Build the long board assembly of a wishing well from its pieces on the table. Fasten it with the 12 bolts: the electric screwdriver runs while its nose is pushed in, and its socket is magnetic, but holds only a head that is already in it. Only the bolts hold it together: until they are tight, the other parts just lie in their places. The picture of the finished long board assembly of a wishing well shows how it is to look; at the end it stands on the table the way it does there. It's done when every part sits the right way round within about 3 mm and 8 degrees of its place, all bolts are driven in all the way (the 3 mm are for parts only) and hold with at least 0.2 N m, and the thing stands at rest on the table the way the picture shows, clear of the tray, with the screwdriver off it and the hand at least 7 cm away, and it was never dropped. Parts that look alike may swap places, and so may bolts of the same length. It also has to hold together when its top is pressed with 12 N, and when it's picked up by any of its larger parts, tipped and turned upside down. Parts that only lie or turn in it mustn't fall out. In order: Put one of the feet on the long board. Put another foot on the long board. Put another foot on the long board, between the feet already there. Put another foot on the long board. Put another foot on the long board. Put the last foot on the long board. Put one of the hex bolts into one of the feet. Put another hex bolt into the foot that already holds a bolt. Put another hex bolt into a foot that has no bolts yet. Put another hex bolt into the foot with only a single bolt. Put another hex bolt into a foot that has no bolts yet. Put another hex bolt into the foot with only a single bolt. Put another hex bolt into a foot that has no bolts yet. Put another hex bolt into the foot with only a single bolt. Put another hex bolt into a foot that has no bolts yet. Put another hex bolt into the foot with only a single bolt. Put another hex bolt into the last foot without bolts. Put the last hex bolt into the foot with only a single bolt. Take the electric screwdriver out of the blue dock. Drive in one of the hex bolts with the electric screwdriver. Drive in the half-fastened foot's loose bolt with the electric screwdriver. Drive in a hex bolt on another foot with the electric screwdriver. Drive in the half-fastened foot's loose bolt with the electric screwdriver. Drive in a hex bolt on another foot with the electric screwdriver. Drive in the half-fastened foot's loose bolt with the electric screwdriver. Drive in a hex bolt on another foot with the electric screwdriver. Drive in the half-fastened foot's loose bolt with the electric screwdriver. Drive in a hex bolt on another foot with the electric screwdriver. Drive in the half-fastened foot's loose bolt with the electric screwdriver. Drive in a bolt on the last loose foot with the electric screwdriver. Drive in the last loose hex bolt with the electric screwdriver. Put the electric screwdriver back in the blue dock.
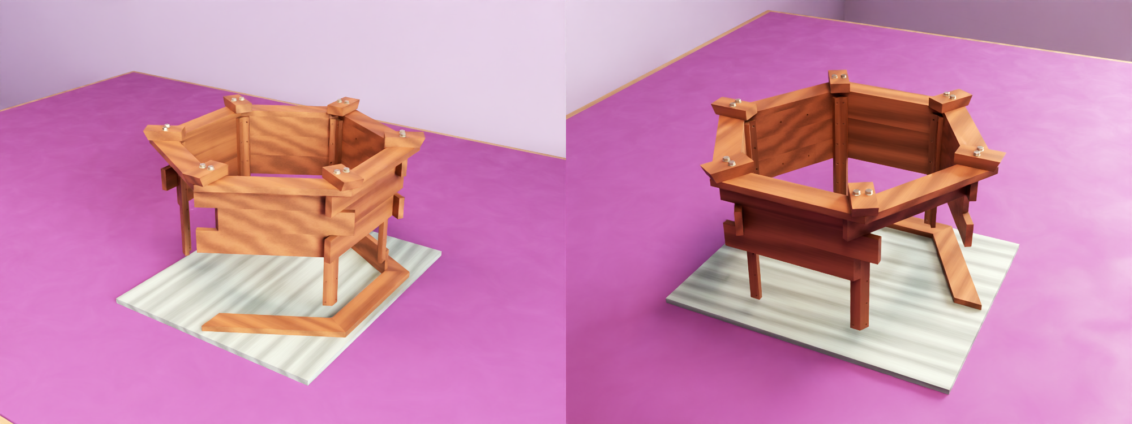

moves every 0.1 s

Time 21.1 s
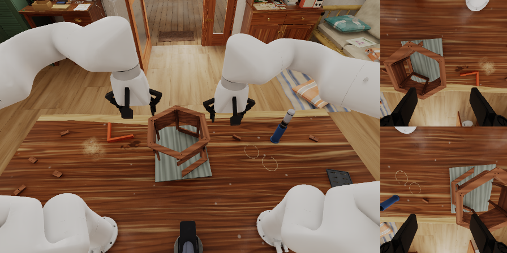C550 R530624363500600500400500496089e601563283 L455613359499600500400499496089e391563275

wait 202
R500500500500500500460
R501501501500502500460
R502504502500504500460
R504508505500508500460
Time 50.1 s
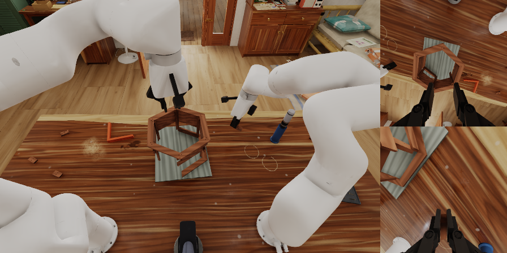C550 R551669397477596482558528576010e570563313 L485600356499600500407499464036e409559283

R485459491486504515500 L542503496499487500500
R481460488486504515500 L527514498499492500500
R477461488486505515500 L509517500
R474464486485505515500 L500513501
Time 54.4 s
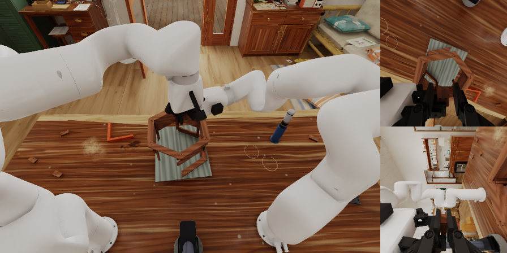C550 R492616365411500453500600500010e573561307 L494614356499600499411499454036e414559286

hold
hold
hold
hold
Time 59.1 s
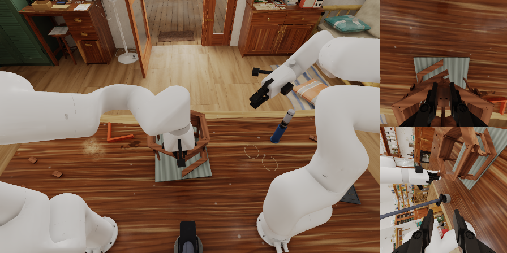C550 R562619381427549453536587535036e579563315 L489649341499600500401499488021e405559281

R556509509509496490500 L500504501
R556511509509496489500
R554511508509496489500
R556513508508496489500
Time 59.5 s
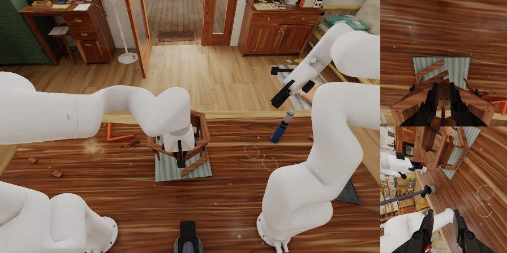C550 R585624385437565457545575547036e581566320 L488649342499600500401499488021e405559282

R555513508508496489500
R553514509509496489500e503507513
R554516509509496489500
R552519508509496490500
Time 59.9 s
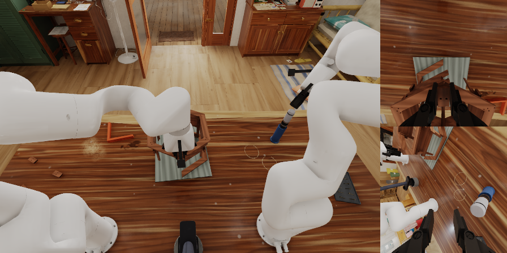C550 R607630388450578462552562558036e583568325 L489649342499600500401499488021e405559282

R553522508509497490500
R554522508509497489500
R550525507509496489500
R549528506510496489500
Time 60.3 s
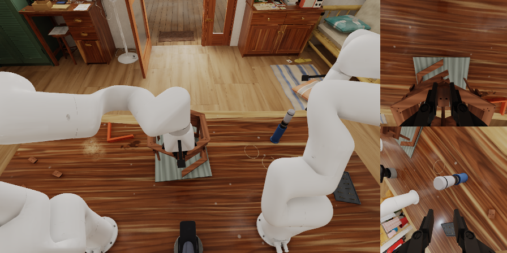C550 R628639391463588471557547568036e586570328 L489649342499600500401499488021e405559281

R550532506510497489500
R547536508509497489500
R543539508509497489500e501506508
R541542508510497489500
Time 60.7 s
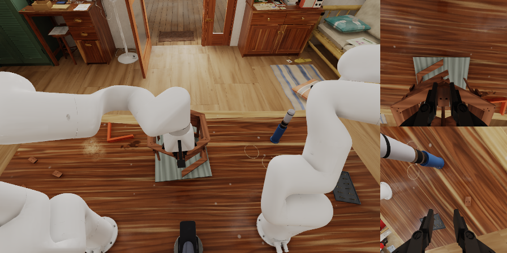C550 R647654394477595481559529575036e588573331 L489649342499600500401499488021e405559281

R534544508510497489500
R530548508510497489500
R522553506510496489500
R517554502509497489500
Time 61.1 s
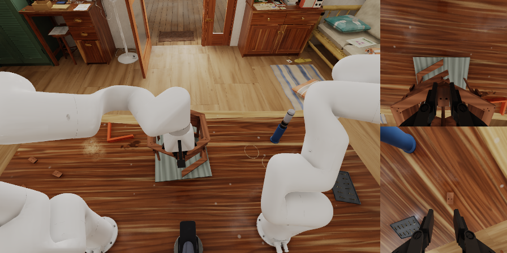C550 R659673396492599492558511581036e589575335 L489649342499600500401499488021e405559281

R509550500508498491500e495505508
R503542500507498493500
R500527500504499495500
R500514501
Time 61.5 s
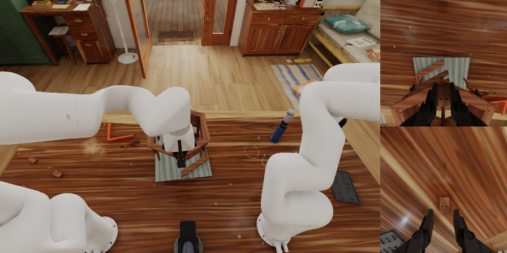C550 R661687396500600499557501582036e588578338 L489649342499600500401499488021e405559281

R498506502501500499500
hold
hold
R499500500
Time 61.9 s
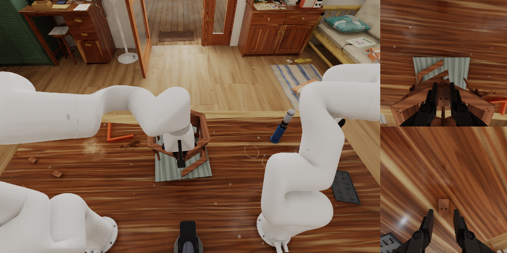C550 R661688396500600500557500582036e588578338 L489649342499600500401499488021e405559282

hold
hold
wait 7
L500501500
L500502500
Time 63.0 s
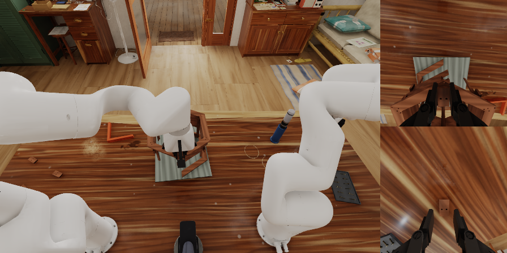C550 R660688396500600500557500582036e588578338 L489650342499600500401499488021e405559282

L500503500
L500504500
L500505499
L500506499499501500500
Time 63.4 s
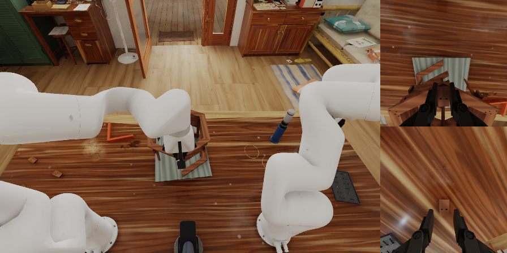C550 R660688396500600500557500582036e588578338 L489651341499600500401499488021e405559282

L500505500
L500504500
L500503500
L500503500
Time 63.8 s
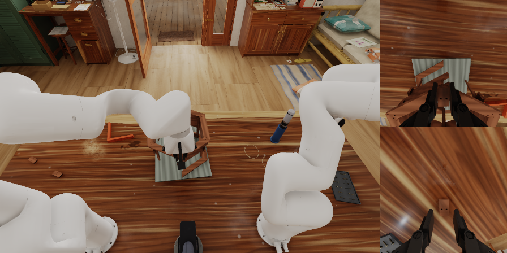C550 R660688396500600500557500582036e588578338 L489653341499600499401499489021e406559282

L500502500
hold
L500500500
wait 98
R500501500
R500503500
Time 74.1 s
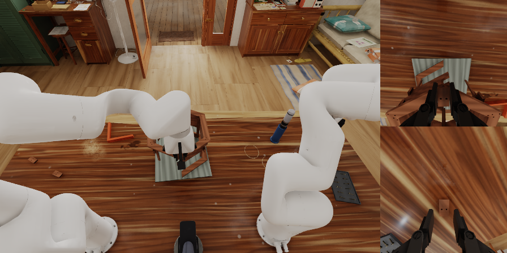C550 R660688396500600500557500582036e588578338 L489653341499600499401499489021e406559282

R500508500
R501513500
R501516500
R500515500
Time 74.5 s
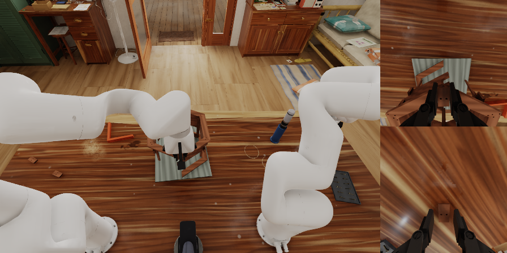C550 R661694396500600500557500582036e589580340 L489653341499600499401499489021e406559282

R499512500
R501507499
R501504499
hold
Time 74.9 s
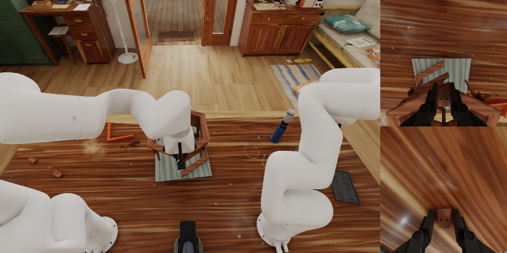C550 R661696396500600500557500582036e590581341 L489653341499600499401499489021e406559282

hold
R500500500500500500464
hold
hold
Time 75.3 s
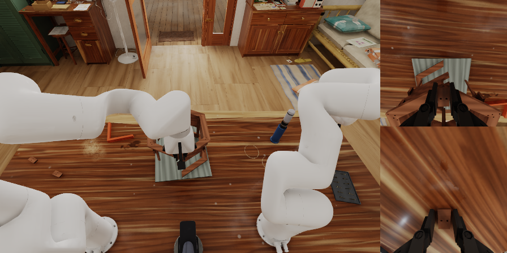C550 R661697396500600500557500582028e590581341 L489653341499600499401499489021e406559282

hold
hold
hold
hold
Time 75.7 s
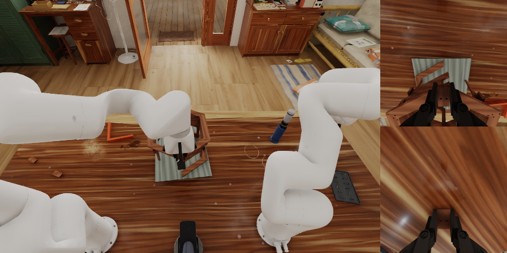C550 R661696396500600500557500582021e590581341 L489653341499600499401499489021e406559282

hold
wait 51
L500500500500500500515
L500500500500500500512
hold
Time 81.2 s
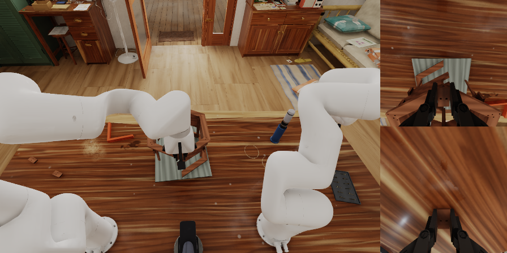C550 R661696396500600500557500582021e590581341 L489653341499600499401499489026e406559282

hold
hold
R500498500 L500498500
R500494500 L500494500
